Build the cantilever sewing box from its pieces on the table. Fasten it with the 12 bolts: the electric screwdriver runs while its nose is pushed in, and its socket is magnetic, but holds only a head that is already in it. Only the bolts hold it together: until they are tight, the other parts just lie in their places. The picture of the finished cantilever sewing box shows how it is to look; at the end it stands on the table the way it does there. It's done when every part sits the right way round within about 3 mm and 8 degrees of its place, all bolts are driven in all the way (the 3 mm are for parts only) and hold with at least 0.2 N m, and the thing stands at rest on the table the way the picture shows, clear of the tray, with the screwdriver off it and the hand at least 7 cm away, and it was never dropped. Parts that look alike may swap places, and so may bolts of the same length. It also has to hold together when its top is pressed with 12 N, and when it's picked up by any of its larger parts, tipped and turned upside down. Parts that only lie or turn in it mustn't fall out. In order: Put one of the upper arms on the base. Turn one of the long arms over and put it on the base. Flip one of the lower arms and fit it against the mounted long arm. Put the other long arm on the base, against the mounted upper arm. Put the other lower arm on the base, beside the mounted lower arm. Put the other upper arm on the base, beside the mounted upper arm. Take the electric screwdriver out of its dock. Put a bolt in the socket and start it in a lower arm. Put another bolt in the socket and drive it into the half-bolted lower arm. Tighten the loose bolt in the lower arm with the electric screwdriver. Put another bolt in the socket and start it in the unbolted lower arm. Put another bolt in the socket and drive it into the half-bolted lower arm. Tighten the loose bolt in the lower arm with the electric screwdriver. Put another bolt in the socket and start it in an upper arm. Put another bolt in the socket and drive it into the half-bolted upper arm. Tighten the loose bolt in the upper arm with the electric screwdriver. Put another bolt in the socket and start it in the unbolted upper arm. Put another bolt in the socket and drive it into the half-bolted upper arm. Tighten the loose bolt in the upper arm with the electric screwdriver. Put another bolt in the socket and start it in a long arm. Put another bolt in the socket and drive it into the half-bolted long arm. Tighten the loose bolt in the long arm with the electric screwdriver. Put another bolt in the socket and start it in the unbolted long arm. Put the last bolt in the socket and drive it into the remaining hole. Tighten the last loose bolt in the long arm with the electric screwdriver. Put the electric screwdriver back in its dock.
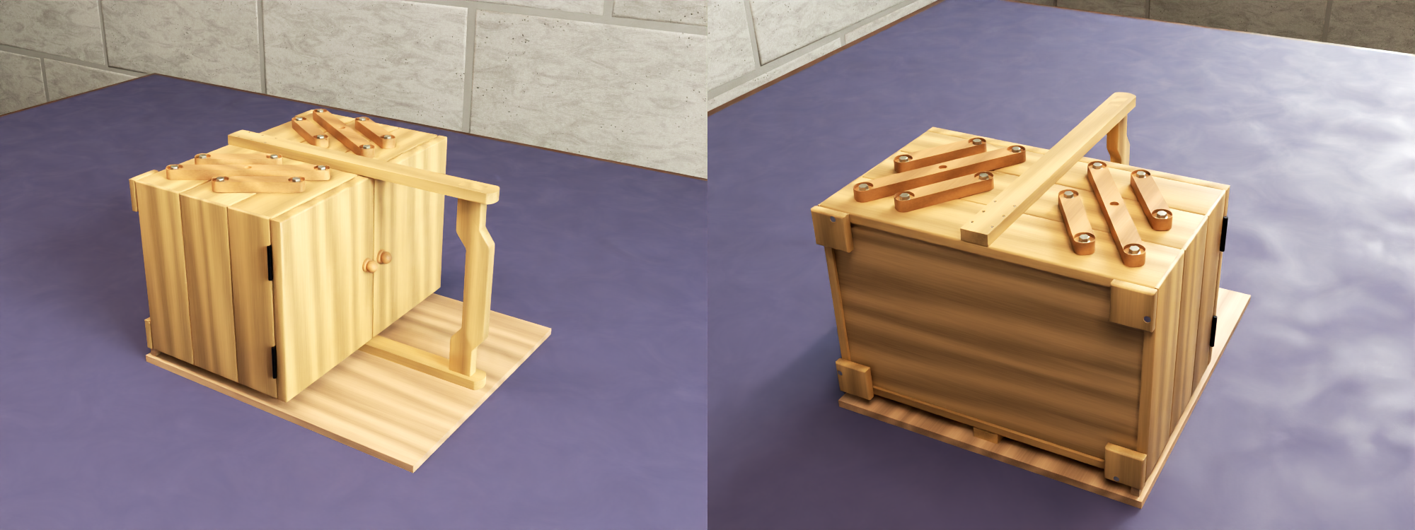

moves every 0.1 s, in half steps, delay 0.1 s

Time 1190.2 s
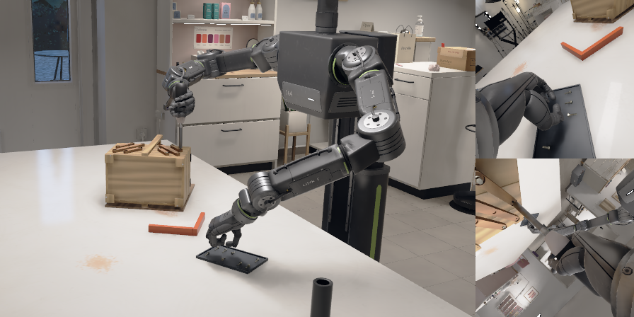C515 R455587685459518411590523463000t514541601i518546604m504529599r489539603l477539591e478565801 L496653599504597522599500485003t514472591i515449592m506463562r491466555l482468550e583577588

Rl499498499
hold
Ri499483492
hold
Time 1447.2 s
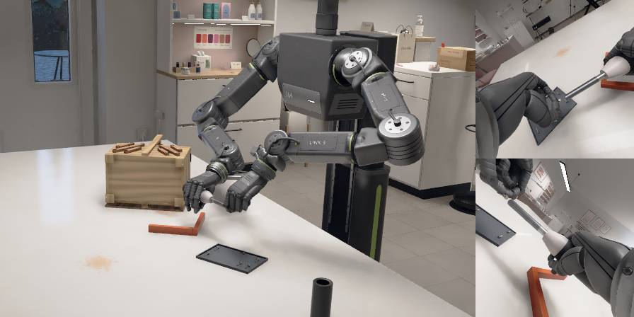C515 R476643636474587458448450430000t514540601i521545603m505527597r489539603l477540591e480603743 L502636612485597517575500566000t515465590i516455591m505463552r491463547l481465542e594579589

Ri496490496
Ri497488495
Ri499486494
hold
hold
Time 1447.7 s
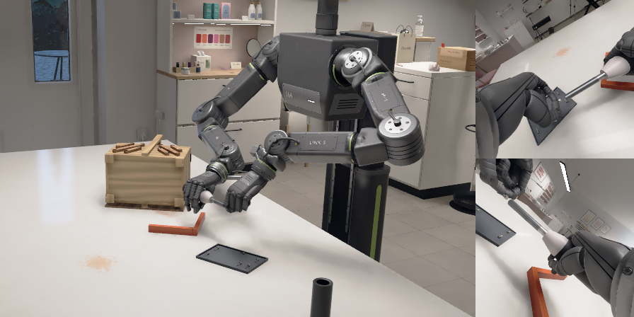C515 R476643636474587458448450430000t514540601i519546604m505527597r489539603l476539591e480603743 L502636612485597517575500566000t515465590i516455591m505463552r491463547l481465542e594579589

Ri497488495l502497499
hold
Ri497487494
hold
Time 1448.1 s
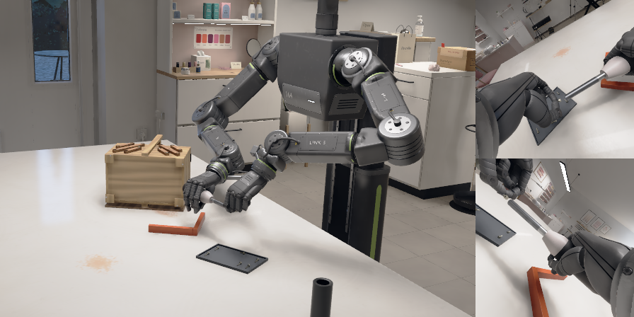C515 R476643636474587458448450430000t513540601i517546604m505527597r489539603l477539591e480603743 L502636612485597517575500566000t515465590i516455591m505463552r491463547l481465542e594579589

Ri500485493
Rl501498499
hold
Ri502484493
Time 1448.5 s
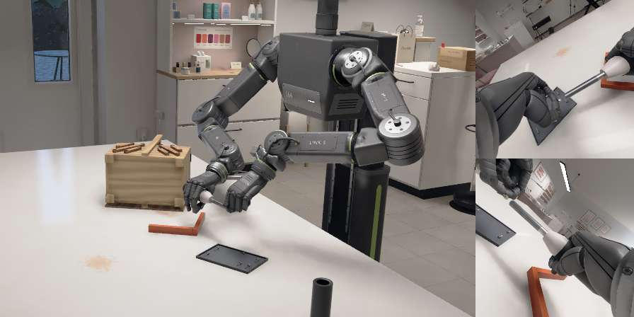C515 R476643636474587458448450430000t513539602i514546604m505527597r489539603l477538590e480603743 L502636612485597517575500566000t515465590i516455591m505463552r491463547l481465542e594579589

Rl500499500
Ri501485493
Ri497489495l501498499
Ri498488495
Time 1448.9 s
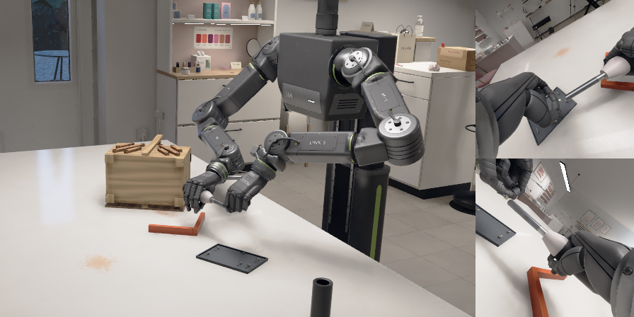C515 R476643636474587458448450430000t513539602i515546604m505527597r489539603l476539591e480603743 L502636612485597517575500566000t515465590i516455591m505463552r491463547l481465542e594579589

Ri502485493l501498499
Ri500485494l500499500
Ri501485493
Ri503484493
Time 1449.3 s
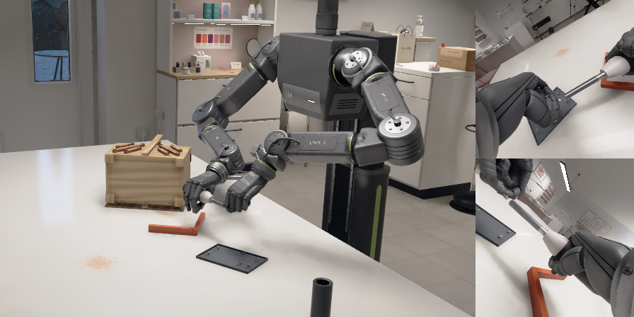C515 R476643636474587458448450430000t513539602i515546604m505527597r489539603l476539590e480603743 L502636612485597517575500566000t515465590i516455591m505463552r491463547l481465542e594579589

Rl500499500
Rt501517492i501486493
Ri502485493
Rl500498499
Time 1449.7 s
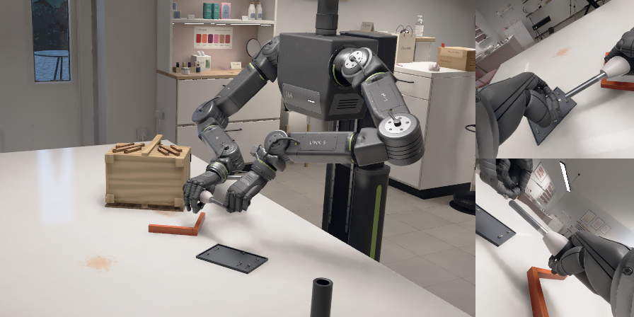C515 R476643636474587458448450430000t513539602i519545603m505527597r489539603l476540591e480603743 L502636612485597517575500566000t515465590i516455591m505463552r491463547l481465542e594579589

Ri498488495l501497499
Rt500516493i495492497
Rm500499499
Ri498488495
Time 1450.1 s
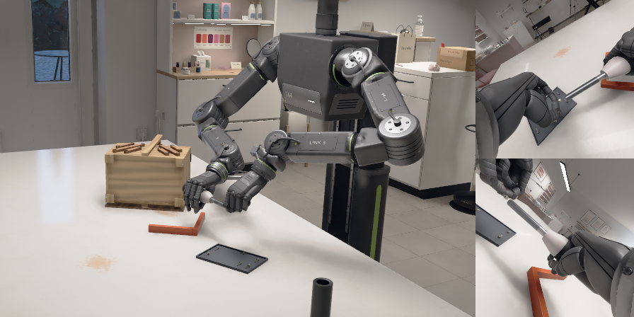C515 R476643636474587458448450430000t513540601i518546604m505527596r489539603l476539591e480603743 L502636612485597517575500566000t515465590i516455591m505463552r491463547l481465542e594579589

Ri499486494
hold
hold
Rt501516493
hold
Rl501497499
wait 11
Rl501498499
hold
hold
Rt502516493
hold
hold
hold
hold
hold
Ri498486493
hold
hold
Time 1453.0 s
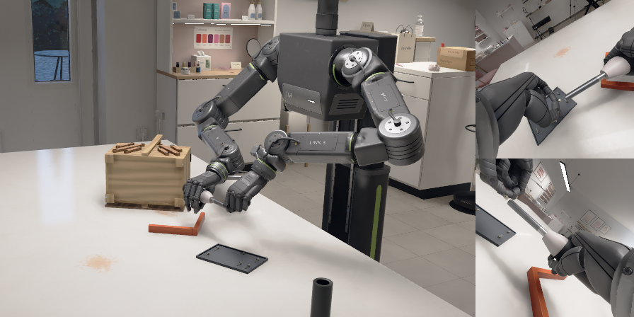C515 R476643636474587458448450430000t513539602i516546604m505527596r489539603l477539590e480603743 L502636612485597517575500566000t515465590i516455591m505463552r491463547l481465542e594579589

Rt502517492
Rl500499500
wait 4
Rl500498499
Rm501500500
hold
Ri502485493
Rm500499499l499499500
Ri500485494
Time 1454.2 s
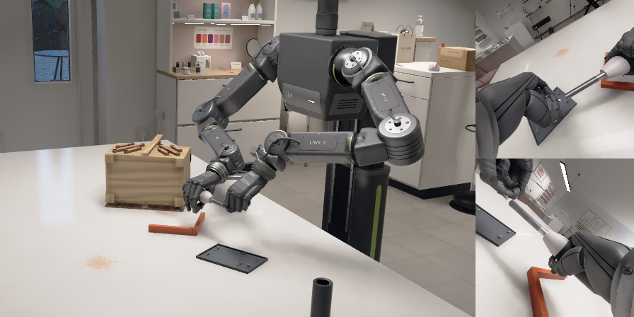C515 R476643636474587458448450430000t514540601i519546603m505527596r489539603l476539590e480603743 L502636612485597517575500566000t515465590i516455591m505463552r491463547l481465542e594579589

Rt501515493i496488495l500498499
Ri495490496
Rt500515494i496489495m500499500l500497499
Ri499486494
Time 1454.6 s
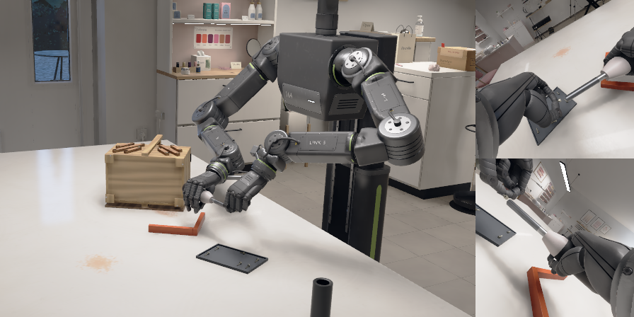C515 R476643636474587458448450430000t513540601i518546604m505527596r489539603l477540590e480603743 L502636612485597517575500566000t515465590i516455591m505463552r491463547l481465542e594579589

hold
Rt501516493
hold
Rt502516493l501498499
hold
hold
Rm500499499
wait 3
Ri498486493
hold
hold
Rt503517492l500499500
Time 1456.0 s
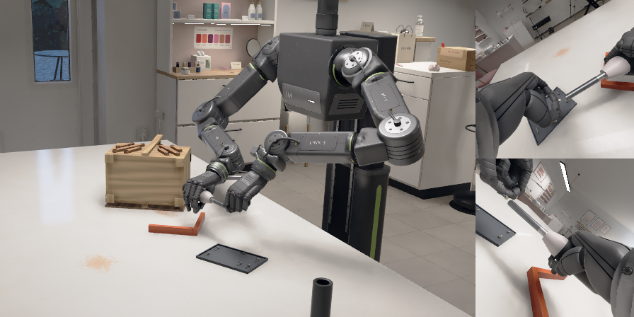C515 R476643636474587458448450430000t513539602i515546604m505527596r489539603l477539590e480603743 L502636612485597517575500566000t515465590i516455591m505463552r491463547l481465542e594579589

hold
Rl500499500
hold
hold
Rl500499500
hold
hold
hold
Rt502517492l500498499
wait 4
Rl499499500
Ri502485493
hold
hold
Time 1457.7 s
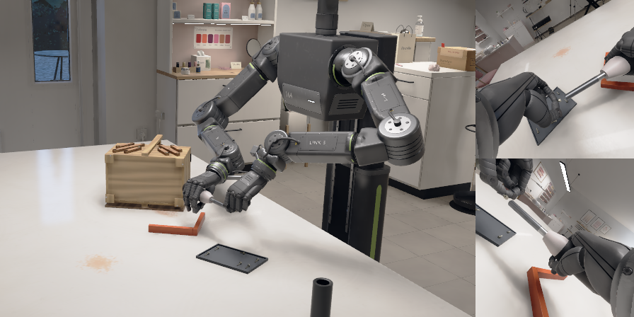C515 R476643636474587458448450430000t513540601i518546604m505527596r489539603l476540591e480603743 L502636612485597517575500566000t515465590i516455591m505463552r491463547l481465542e594579589

Rt501516494i497488495l500497499
hold
Rt501516493l500497499
Rt502517492i500485493
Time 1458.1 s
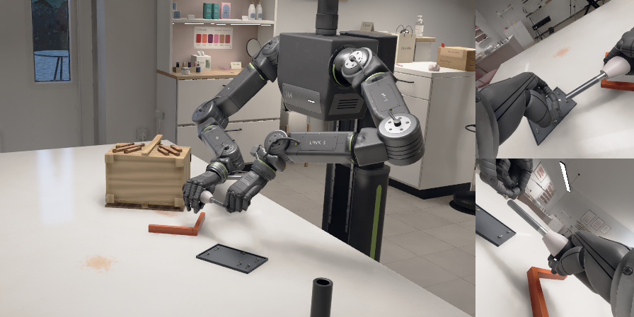C515 R476643636474587458448450430000t513539602i516546604m505527596r489539603l476540591e480603743 L502636612485597517575500566000t515465590i516455591m505463552r491463547l481465542e594579589

hold
hold
hold
hold
hold
hold
hold
hold
Rl499499500
hold
Rt501516493i502484493
hold
hold
Rm500499500l500498499
Rt501517492
hold
Rm500499499
hold
hold
hold
Rt501516493
hold
hold
hold
hold
Rl499499500
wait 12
Rl500498500
hold
hold
hold
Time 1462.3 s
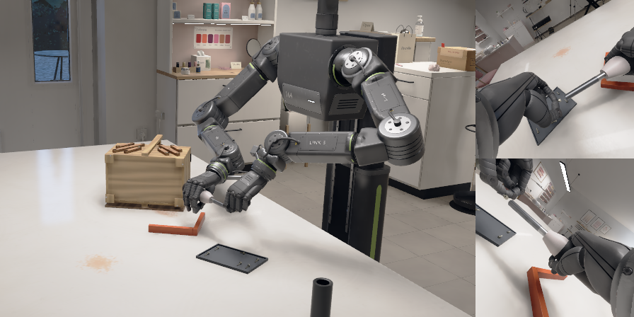C515 R476643636474587458448450430000t513539602i515546604m505527597r489539603l476540591e480603743 L502636612485597517575500566000t515465590i516455591m505463552r491463547l481465542e594579589

Rl501497499
hold
hold
hold
hold
hold
Rt500517492
hold
hold
hold
hold
hold
hold
hold
hold
Rl500498499
hold
hold
hold
hold
hold
hold
hold
hold
Rl499499500
hold
hold
hold
hold
hold
Rl500498499
hold
hold
hold
hold
hold
hold
hold
Rm500498499
Rt501516493
hold
hold
Rm500498498
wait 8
Rl499499500
Rt500517492
hold
Rm500499499
hold
hold
hold
hold
hold
Rl500498500
hold
hold
Rl500497499
hold
Rl501497499
hold
hold
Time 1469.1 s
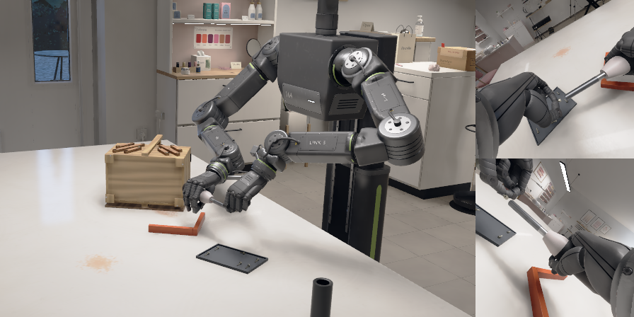C515 R476643636474587458448450430000t512540602i515546604m504527596r489539603l476540590e480603743 L502636612485597517575500566000t515465590i516455591m505463552r491463547l481465542e594579589

hold
hold
hold
Rl500498499
Rm500499500
hold
hold
Rl499499500
Rm500499499
hold
hold
hold
hold
hold
hold
hold
hold
hold
hold
hold
hold
hold
hold
hold
hold
hold
hold
hold
hold
Rl500498499
hold
hold
hold
hold
hold
hold
hold
Rl499499500
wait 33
Rm500500501
hold
hold
Rm500499499
hold
hold
hold
hold
hold
hold
hold
hold
hold
hold
hold
hold
hold
hold
hold
hold
hold
hold
hold
Ri501485493
hold
Ri499489496
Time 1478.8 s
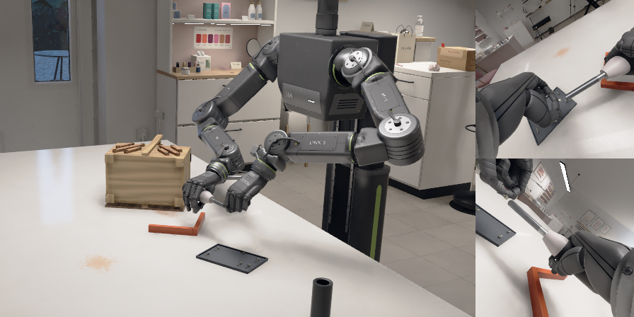C515 R476643636474587458448450430000t513540601i521545603m504528597r489539603l476541591e480603743 L502636612485597517575500566000t515465590i516455591m505463552r491463547l481465542e594579589

Rt499516493i496500501l500497499
Ri496498500
Rt500515494i498490496
Ri498486494
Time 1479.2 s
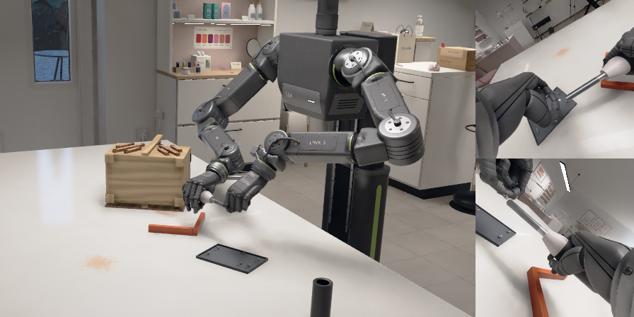C515 R476643636474587458448450430000t513540601i518547604m504528597r489539603l476541590e480603743 L502636612485597517575500566000t515465590i516455591m505463552r491463547l481465542e594579589

hold
Rt500515493
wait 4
Rm500498499l501498500
hold
hold
hold
Rl501497499
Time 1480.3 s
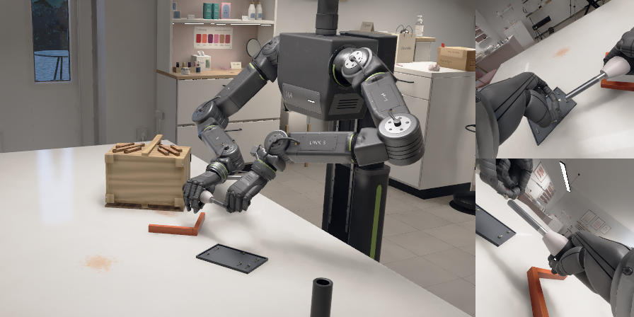C515 R476643636474587458448450430000t513540601i518546604m504527597r489539603l476540591e480603743 L502636612485597517575500566000t515465590i516455591m505463552r491463547l481465542e594579589

hold
Ri499487495
Rl502498499
Rt501515493m501498498
Ri498489495
Rm500499499
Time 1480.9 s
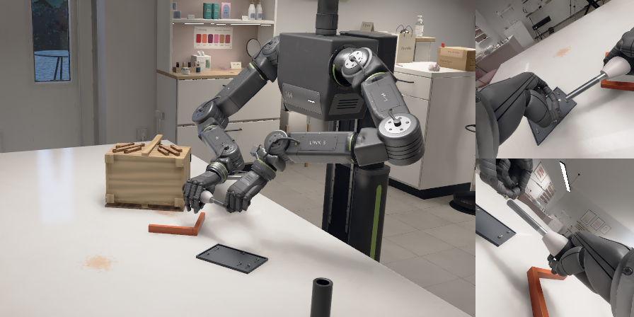C515 R476643636474587458448450430000t513540601i518546604m505527596r489539603l476539590e480603743 L502636612485597517575500566000t515465590i516455591m505463552r491463547l481465542e594579589

Rt501515494i498488495
Ri499487495
Ri500486494
Rt501516493i500486494
Ri498488495
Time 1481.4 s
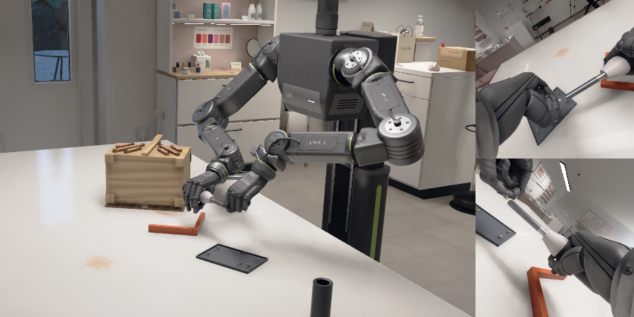C515 R476643636474587458448450430000t514540602i521545604m504527596r489539603l477539590e480603743 L502636612485597517575500566000t515465590i516455591m505463552r491463547l481465542e594579589

Ri496492497
Ri497490496
Ri498488495
hold
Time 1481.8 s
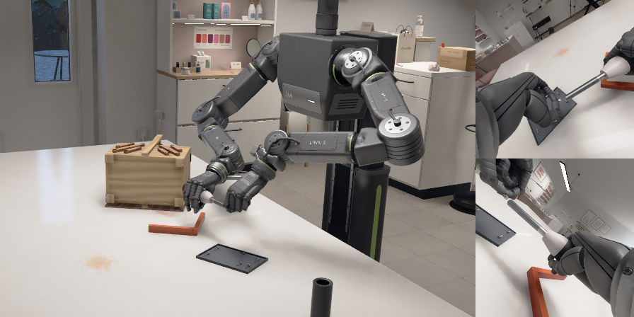C515 R476643636474587458448450430000t513540601i517546604m504527596r489539603l476539590e480603743 L502636612485597517575500566000t515465590i516455591m505463552r491463547l481465542e594579589

Ri499487494
Ri500486494
hold
Ri498488495
Rt501516493i496491496l502498499
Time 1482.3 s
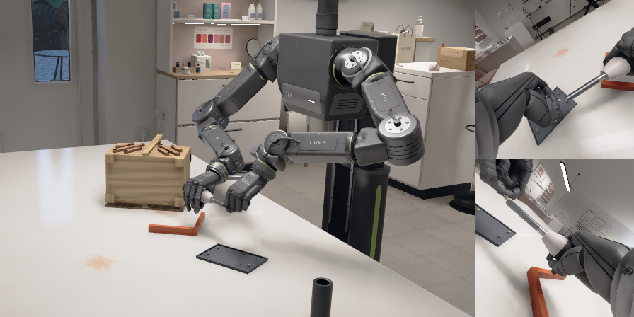C515 R476643636474587458448450430000t514540601i520545604m504527596r489539603l477540590e480603743 L502636612485597517575500566000t515465590i516455591m505463552r491463547l481465542e594579589

Ri497490496
Ri499487494
hold
Ri498487495
Ri498488495
Rl501499500
Ri499486494
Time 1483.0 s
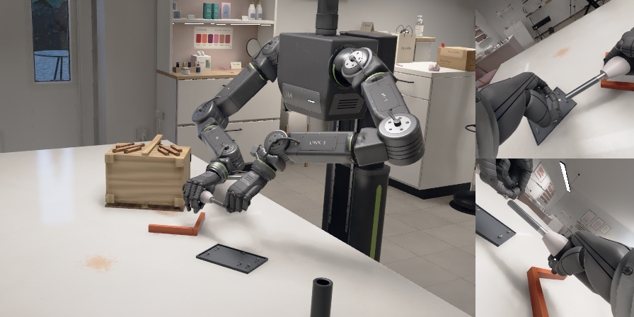C515 R476643636474587458448450430000t513540601i517546604m504527596r489539603l477539590e480603743 L502636612485597517575500566000t515465590i516455591m505463552r491463547l481465542e594579589

hold
hold
Ri502484493
hold
Rl501499500
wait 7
Rl501498499
hold
hold
hold
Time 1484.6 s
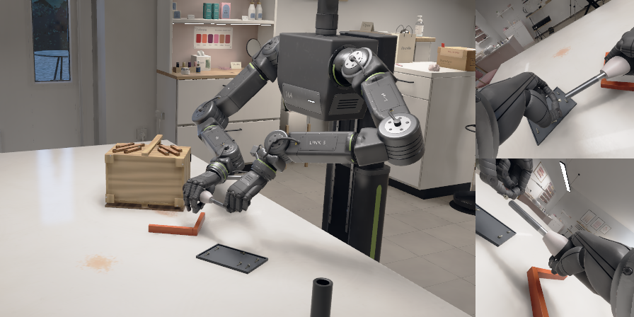C515 R476643636474587458448450430000t513539602i515546604m504527596r489539603l475540591e480603743 L502636612485597517575500566000t515465590i516455591m505463552r491463547l481465542e594579589

hold
hold
hold
Rt501516493
Rl500499500
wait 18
Ri502484492
Rm501500500
Ri501485493
Ri500487495m500500501l501498499
Rt500516493i499490497m499502502l501497499
